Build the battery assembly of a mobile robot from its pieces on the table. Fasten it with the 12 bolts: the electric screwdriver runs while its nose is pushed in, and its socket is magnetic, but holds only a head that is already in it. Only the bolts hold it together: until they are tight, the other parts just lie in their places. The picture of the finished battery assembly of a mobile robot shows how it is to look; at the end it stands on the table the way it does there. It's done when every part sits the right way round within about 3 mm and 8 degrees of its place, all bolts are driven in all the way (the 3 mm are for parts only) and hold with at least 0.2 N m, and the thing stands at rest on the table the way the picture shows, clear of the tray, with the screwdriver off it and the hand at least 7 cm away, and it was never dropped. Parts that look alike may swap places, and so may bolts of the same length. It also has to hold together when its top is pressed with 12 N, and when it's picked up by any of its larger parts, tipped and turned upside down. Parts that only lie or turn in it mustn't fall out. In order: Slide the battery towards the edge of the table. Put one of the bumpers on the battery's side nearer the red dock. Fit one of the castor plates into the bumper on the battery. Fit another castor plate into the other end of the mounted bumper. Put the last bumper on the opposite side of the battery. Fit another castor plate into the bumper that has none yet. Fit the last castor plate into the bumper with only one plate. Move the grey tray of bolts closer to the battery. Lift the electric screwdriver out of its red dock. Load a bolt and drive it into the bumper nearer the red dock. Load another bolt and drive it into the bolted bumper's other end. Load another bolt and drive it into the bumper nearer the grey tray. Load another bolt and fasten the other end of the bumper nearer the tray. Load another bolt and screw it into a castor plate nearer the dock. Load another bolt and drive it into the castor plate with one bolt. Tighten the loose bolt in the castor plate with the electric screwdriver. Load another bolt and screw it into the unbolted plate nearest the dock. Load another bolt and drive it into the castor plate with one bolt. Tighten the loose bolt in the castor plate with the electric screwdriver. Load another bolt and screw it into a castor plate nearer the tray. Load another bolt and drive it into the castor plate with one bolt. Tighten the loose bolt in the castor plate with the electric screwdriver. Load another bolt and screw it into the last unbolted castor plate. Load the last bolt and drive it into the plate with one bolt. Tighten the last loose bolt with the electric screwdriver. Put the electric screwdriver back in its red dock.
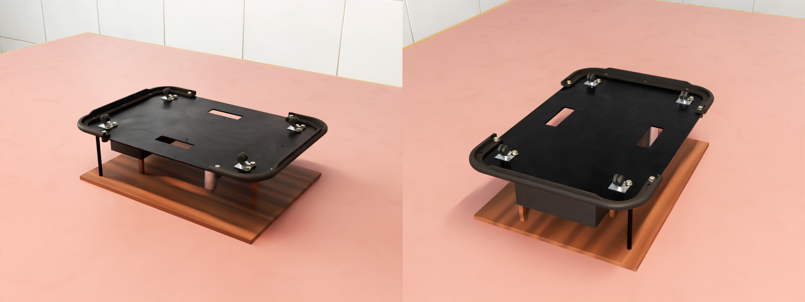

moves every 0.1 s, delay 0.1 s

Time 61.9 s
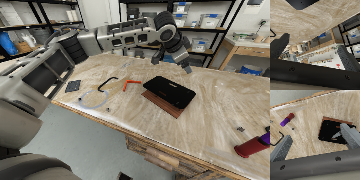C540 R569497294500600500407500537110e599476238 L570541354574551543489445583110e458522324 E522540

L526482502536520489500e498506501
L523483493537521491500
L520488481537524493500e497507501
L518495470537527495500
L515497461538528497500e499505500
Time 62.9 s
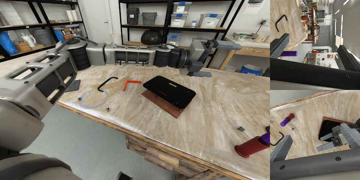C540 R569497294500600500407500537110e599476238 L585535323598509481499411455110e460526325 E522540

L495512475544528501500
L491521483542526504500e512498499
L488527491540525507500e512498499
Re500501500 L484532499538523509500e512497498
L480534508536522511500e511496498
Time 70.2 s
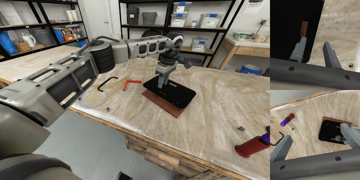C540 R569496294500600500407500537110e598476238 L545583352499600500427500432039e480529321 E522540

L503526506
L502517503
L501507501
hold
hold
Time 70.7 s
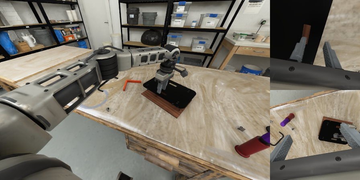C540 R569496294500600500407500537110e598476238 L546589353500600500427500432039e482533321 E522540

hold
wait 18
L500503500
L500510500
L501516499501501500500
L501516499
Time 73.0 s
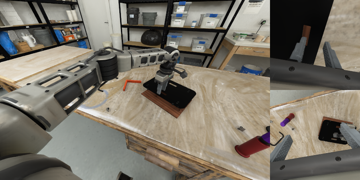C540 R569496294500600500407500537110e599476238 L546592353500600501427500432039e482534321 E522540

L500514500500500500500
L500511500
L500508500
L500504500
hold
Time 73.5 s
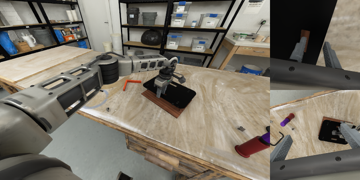C540 R569496294500600500407500537110e598476238 L546598353500600501427500432039e482537320 E522540

L500500500500500500481
hold
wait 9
L500500500
L499500493500498500500
L499500483500496500500
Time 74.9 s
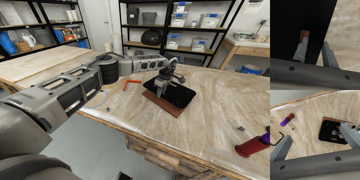C540 R569496294500600500407500537110e598476238 L546598353500600501427500432032e481537321 E522540

L498500473499494500500
L499500468499495500500
L499500467498496500500
L500500466497497499500
L500500466498497499500
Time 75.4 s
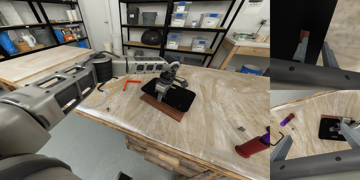C540 R569496294500600500407500537110e598476238 L545598342499600503436501423032e475536322 E522540

L500500466498497500500
L500500466498497500500
L499500466497497499500e495506501
L499500465497497499500
L500499465498497499500
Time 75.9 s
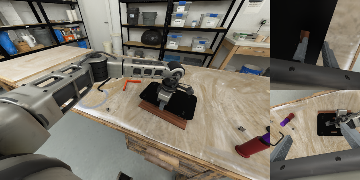C540 R569496294500600500407500537110e598476238 L544597328499600502445501416032e472537323 E522540

L500500465498497500500
L499500467498498500500
L498499467498498500500
L499499466498497500500
L500499474
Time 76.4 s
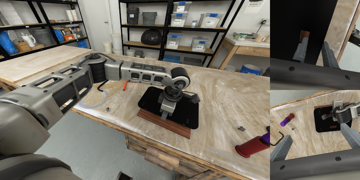C540 R569496294500600500407500537110e598476238 L543597312499600502455502410032e472538323 E522540

L500499486498501500515
L501499492497502499507
hold
L500501500499501500500
hold
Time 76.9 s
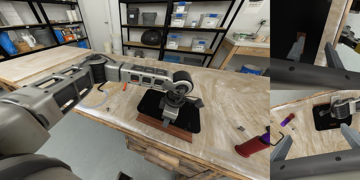C540 R569496294500600500407500537110e598476238 L543597309500600500455500411047e473538323 E522540

hold
hold
hold
hold
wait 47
L499496498
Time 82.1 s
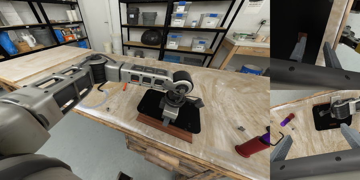C540 R569496294500600500407500537110e598476238 L543597309500600500455500411040e473538323 E522540

L499484499
L497470499
L490462501501498500500
L483461504500496500500
L476463506500494500500
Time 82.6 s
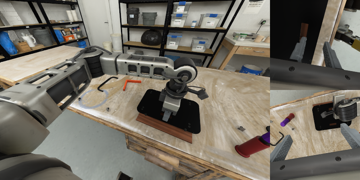C540 R569496294500600500407500537110e598476238 L539582309500600500457500410039e469531324 E522540

L471466506500493501500
L468470506500493501500
L466473507500493500500
L462478509500492500500
L459484509499492501500
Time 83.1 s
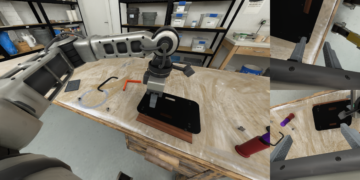C540 R569496294500600500407500537110e598476238 L521566313500600501470501405039e451524324 E522540

L458489509499492501500
L457493509500493500500
L456495509500493500500
L457497509500493501500
L457497509500493501500
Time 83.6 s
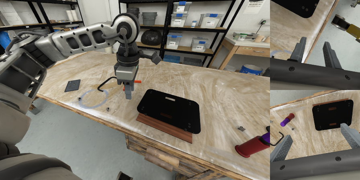C540 R569496294500600500407500537110e598476238 L498562318500600501484500401039e427524319 E522540

L459497508500494501500e462500481
L466497507500495500500
L475498505500496500500
L487499503
hold
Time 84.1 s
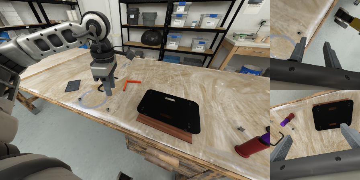C540 R569497294500600500407500537110e599476238 L481561322500600500492500400039e413526311 E522540

hold
hold
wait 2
B500500501
R499500501 L499500500500499500500 B500500504
R497500502500499500500 L496500499 B500500511
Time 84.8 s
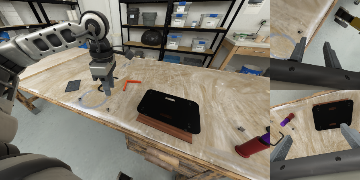C540 R569497295500600500407500537110e598476238 L481561322499600500493500400039e413526311 E522540

R494500505500498500500 L492500498500498500500 B500500518
R492500506500497500500 L490500498500497500500 B500500525
R492500507500497500500 L489500498500497500500 B500500531
R492500507500497500500 L490500497500497500500 B500500538
R491500506500497500500 L490500497499497500500 B500500544
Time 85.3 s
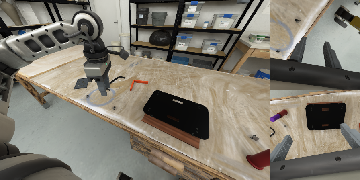C540 R565497298500600500405500533110e595476242 L476561320499600501498501400039e408526307 E522540

R492500506500497500500 L490500497499497500500 B500500550
R493500506500497500500 L490500497500497500500 B500500555
R493500505 L491500497 B500500560
R493500504500498500500 L491500498500498500500 B500500564
R493500504500497500500 L492500498500498500500 B500500569
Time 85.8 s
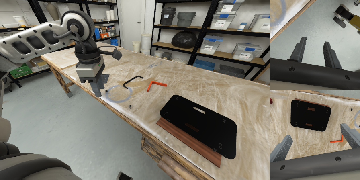C540 R561497301500600499404500528110e592476245 L471561319500600500502500400039e404527303 E522540

R494500504 L493500498500498500500 B500500573
R494500504501499500500 L493500498500498500500 B500500576
R495500503501498500500 L494500498500498500500 B500500578
R496500502 L495500498 B500500580
R497500502500499500500 L496500498500499501500 B500500582
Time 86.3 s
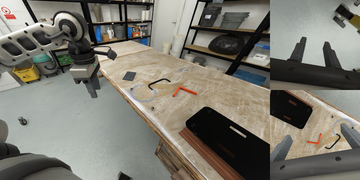C540 R558497302500600500403500525110e590476247 L468561318500600500506500400039e401527300 E522540

R497500502 L497500498 B500500583
R498500502500499500500 L498500499500499500500 B500500584
R499500501 L498500500 B500500584
L499500500 B500500583
B500500582
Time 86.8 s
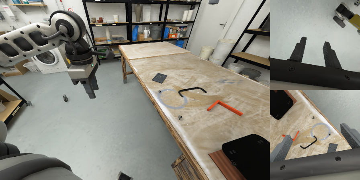C540 R557497303500600500403500523110e590476245 L467561317499600500507500400039e403527303 E522540

R501500499 L502500500 B500500580
R502500498500501500500 L503500501500501500500 B500500577
R503500498 L504500501 B500500574
R504500498500501500500 L504500501500501500500 B500500571
R504500497500501500500 L504500502500501500500 B500500567
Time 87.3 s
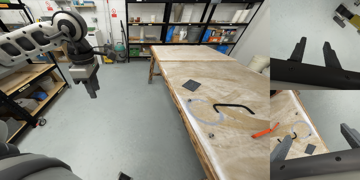C540 R559497302500600500403500525110e591476245 L468561318500600500506500400039e404527303 E522540

R505500497500502500500 L505500502500502500500 B500500563
R505500496500502500500 L507500502500502500500 B500500558
R506500496500502500500e503498493 L508500502500502500500 B500500553
R507500495500502500500 L508500503500502500500 B500500547
R507500495500503500500 L508500503500502500500 B500500541
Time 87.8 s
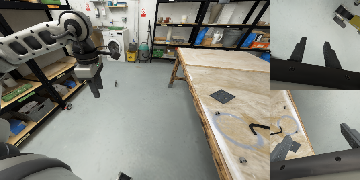C540 R562497300500600500404500529110e593475243 L472561319500600500502500400039e406527305 E522540

R508500495500503500500 L509500502500503500500 B500500535
R508500494500503500500 L510500502500503500500 B500500529
R508500493500503500500 L510500503500503500500 B500500522
R508500493500503500500 L510500503500503500500 B500500515
R509500494500503500500 L511500503500503500500 B500500508
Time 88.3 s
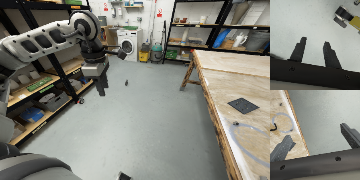C540 R566497297500600500406500534110e596475241 L478561321500600500496500400039e409527308 E522540

R509500494500503500500 L511500503500503500500 B498500503
R507500494500502500500 L510500502500502500500 B490500500
R505499495500502500500 L507499501500502500500 B479500499
R502499495 L504499499 B467500500
B457500500
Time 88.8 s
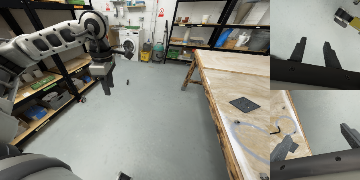C540 R569497294500600500407500537110e599476238 L481561321499600500493500400039e413526311 E522540

B449500500
B442500500
B438500500
B436500499
B436500499
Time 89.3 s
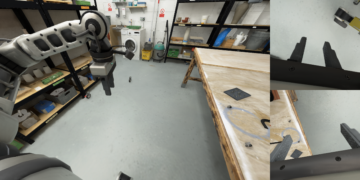C540 R569497294500600500407500537110e599476238 L482561322500600500493500400039e413526311 E522540

B438500500
B442500500
B449500500
L500500501 B457500500
B467500500
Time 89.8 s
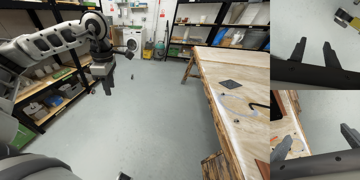C540 R569497294500600500407500537110e599476239 L482561322500600500493500400039e413526311 E522540

B478500500
B490500500
R501501501 B498500497
R503500500500501500500e500498496 L503501502500501500500 B501500491
R505500496500502500500 L507500501500502500500e506496503 B500500484
